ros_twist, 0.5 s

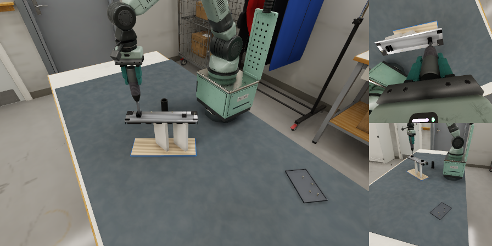R 486 -10 1109, 0 0 -100, 84 -55 -1, 37. Camera 703 676 1482, -42 -64 -65, -84 55 0

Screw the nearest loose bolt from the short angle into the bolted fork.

twist: {linear: {x: 0.000, y: 0.000, z: 0.000}, angular: {x: 0.00, y: 0.00, z: 0.00}}
gripper: {position: 0.001}
